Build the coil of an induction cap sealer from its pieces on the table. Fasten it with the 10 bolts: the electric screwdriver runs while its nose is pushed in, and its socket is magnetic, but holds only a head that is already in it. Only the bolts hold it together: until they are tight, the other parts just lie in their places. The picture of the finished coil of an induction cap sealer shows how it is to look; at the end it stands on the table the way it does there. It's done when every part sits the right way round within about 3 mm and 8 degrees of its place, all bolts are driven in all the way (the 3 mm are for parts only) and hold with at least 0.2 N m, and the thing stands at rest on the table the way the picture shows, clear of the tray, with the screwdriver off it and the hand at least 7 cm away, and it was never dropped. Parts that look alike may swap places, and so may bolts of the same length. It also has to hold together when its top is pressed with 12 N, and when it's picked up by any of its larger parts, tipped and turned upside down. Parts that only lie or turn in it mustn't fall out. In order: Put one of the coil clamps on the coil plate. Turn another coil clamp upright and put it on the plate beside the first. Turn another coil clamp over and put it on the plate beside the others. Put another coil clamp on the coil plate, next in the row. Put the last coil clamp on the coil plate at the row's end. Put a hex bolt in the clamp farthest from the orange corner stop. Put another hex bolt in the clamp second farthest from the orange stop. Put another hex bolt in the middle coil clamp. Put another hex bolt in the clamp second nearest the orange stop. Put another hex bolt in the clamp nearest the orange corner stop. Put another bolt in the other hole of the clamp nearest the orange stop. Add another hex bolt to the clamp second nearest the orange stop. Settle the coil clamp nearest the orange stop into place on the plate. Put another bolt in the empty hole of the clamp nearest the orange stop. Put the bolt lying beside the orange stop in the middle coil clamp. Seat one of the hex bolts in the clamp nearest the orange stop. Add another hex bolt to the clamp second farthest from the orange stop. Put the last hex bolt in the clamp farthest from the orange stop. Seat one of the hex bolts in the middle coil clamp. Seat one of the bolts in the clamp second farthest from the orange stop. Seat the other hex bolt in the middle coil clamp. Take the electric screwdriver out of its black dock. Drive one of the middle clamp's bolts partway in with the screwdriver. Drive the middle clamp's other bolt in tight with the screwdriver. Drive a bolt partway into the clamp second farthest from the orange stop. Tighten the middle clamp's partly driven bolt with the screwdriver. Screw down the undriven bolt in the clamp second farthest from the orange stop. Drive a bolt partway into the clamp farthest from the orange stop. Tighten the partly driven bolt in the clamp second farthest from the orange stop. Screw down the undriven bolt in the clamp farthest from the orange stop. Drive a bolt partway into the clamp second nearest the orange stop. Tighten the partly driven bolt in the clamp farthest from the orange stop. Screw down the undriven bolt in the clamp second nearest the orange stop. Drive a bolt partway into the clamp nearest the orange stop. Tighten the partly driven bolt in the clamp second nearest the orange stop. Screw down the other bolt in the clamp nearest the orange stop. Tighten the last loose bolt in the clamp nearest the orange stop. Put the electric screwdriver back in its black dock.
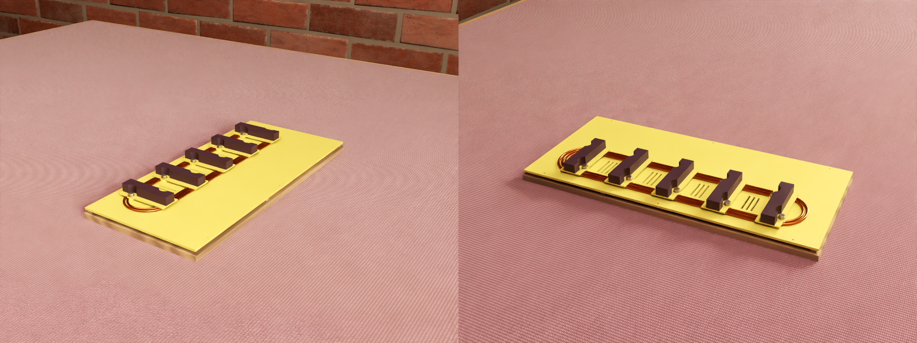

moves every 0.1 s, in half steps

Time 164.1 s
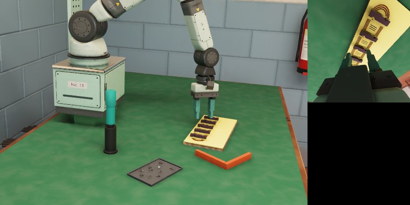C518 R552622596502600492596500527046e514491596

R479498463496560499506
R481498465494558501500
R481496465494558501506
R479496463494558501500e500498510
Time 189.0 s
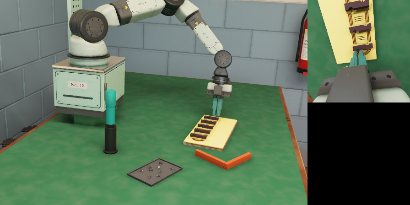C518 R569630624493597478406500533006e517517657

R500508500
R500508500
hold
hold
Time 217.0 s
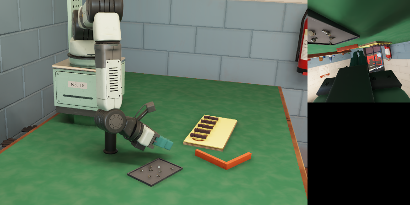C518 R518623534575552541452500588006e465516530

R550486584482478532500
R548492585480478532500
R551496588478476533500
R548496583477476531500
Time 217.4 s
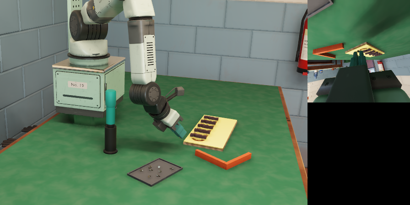C518 R529621552552574542437500578006e483501544

R548498581475476529500
R550498580473478527500
R550498580472478526500
R550500582472478526500
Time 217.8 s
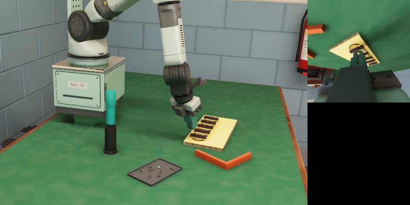C518 R540621570529590532425500566006e500492566

R550502584472478526500
R548504585470478524500
R546504585467476520500
R546506585467476520500
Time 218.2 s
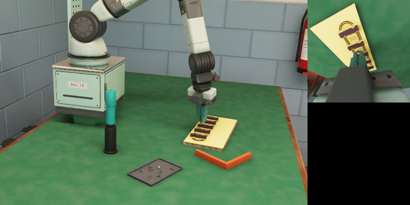C518 R551622588508599513414500552006e515491599

R546510583467478518500
R545512579466478516500
R546516583470480514500
R543520575478486510500
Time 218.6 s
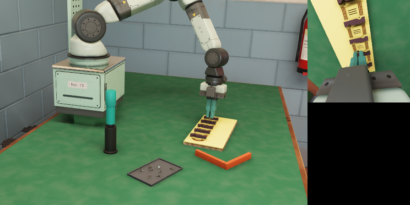C518 R560624603497600493408500539006e519502636

R530526553487492506500
R520528531494496501500
R508520511
R502512502500500500500
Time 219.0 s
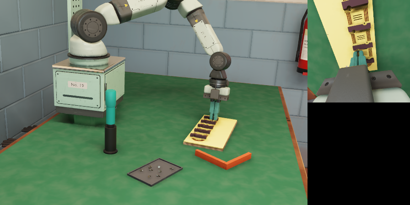C518 R564629612495599486406500535006e520510646

hold
hold
R500500500
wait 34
R500498500496496499500
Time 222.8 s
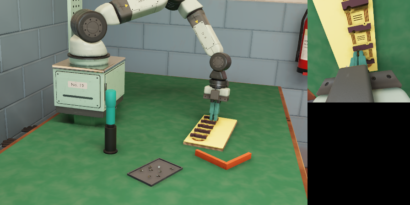C518 R564630611494599486407500536006e520511646

R498496500491494496500
R498498500491496498500
hold
hold
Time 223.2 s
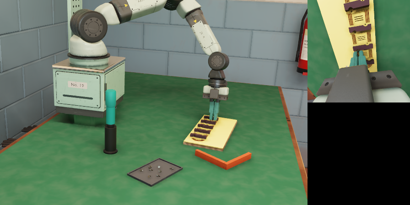C518 R564630611496598481406503533006e519511649

hold
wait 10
R500504500
R500508500
hold
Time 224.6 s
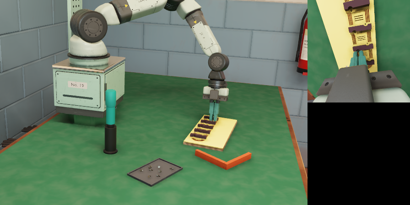C518 R564630611496598481406503533006e519512649

hold
hold
hold
hold
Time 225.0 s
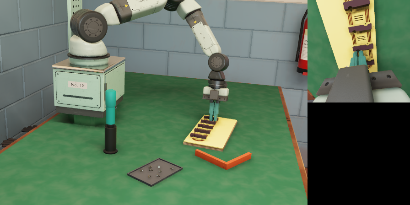C518 R564631611496598481406503533006e519512649

hold
hold
hold
hold
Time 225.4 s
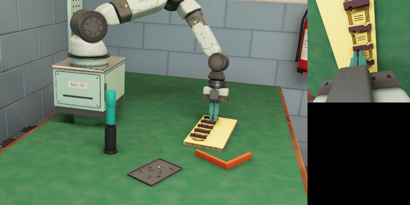C518 R564631611496598481406503533006e519512649

hold
hold
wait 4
R500502500500500500496
R500504502
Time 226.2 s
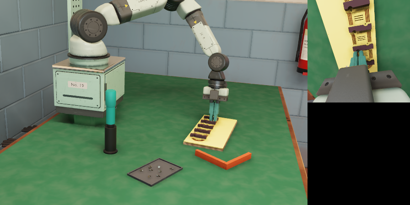C518 R564631611496598481406503533006e519512649

R500506502
R500504500500500500509
hold
hold
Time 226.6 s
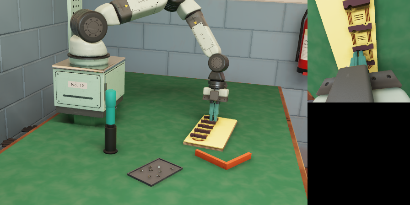C518 R564631611496598481406503533006e519512649

R500502500500500500509
hold
R500500500500500500509
hold
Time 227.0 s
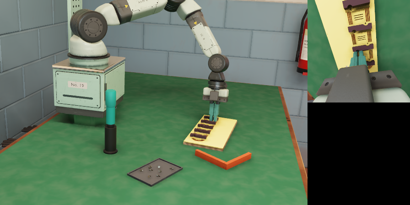C518 R564632611496598481406503533005e519513649

hold
hold
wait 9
R500500500500500500516
hold
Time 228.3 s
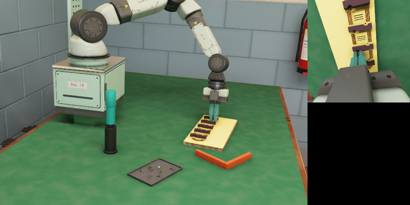C518 R564632611496598481406503533005e519513649

hold
hold
hold
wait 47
R500494502
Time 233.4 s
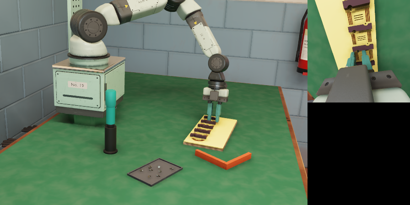C518 R564631611496598481406503533021e519513649

R500484502
R492476487
R477472462
R464476438
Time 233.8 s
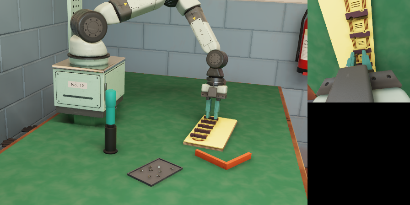C518 R561626606497598481406503533021e518508647

R456484419
R451490410
R448492408
R448494408
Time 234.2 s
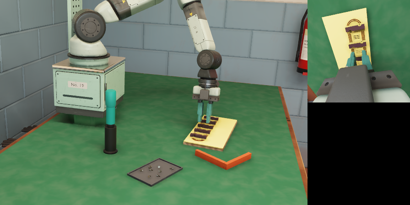C518 R550624587497598481406503533021e519500633

R446496406
R446498408502500500500
R448498408502502500500
R453498413511514496500
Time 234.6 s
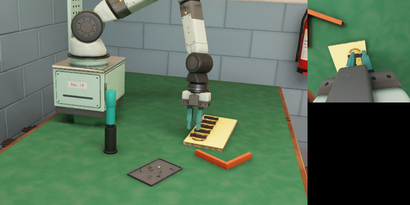C518 R539624566497599483406503535021e519495613

R461500424524528489503
R466498429532538484500
R473496432533544482496
R476496435534544477500
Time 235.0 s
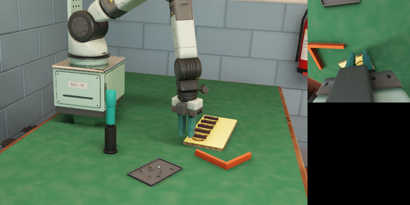C518 R532623551508600505421503561024e509491581

R475496440532542474500
R471494434529546472506
R472494436527546471515
R472494436524544467500
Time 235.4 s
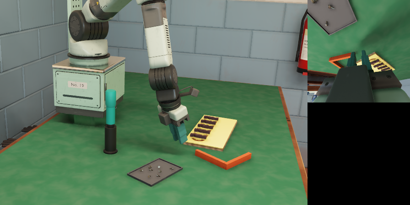C518 R526622537533592520446502584026e489492554

R472494438520544466500
R470496436518544464493
R468498435515544463493
R469498434511546461500
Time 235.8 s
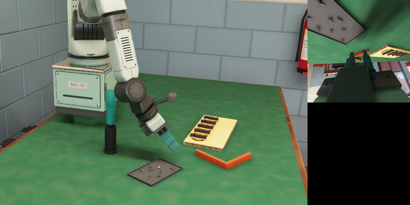C518 R520621525559579516473501596026e463499536

R470498438507544462494
R470502438505544460500
R470506436501546459500e409566468
R470516436497544462500
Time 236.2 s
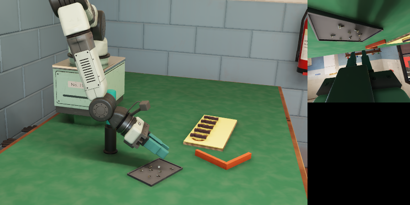C518 R513622509583555491511500599020e439511527

R470528438496540466500
R477538451495532474500
R487542472495518485500
R496534491497506494500
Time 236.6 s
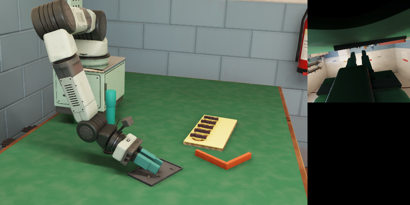C518 R509628501587541473529500596020e430528524

R498524498500502498500
R500510502
hold
hold
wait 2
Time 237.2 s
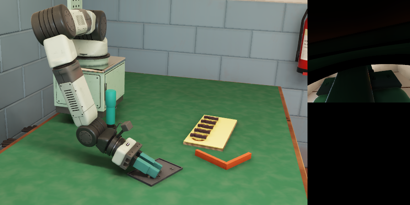C518 R508632501587540472530500595020e430531523

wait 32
R502500502
hold
hold
hold
hold
hold
hold
hold
hold
hold
hold
hold
hold
hold
hold
hold
hold
hold
hold
hold
hold
hold
hold
hold
hold
hold
hold
hold
R498500500
hold
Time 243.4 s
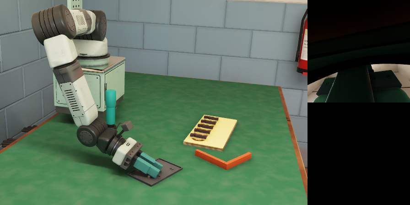C518 R509632501587540472530500595020e430531523

hold
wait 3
Re512496500
hold
hold
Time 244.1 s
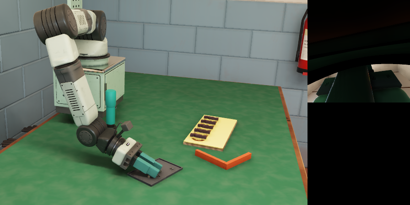C518 R508632501587540472530500595020e432531523

hold
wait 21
R500500500500500500487
hold
hold
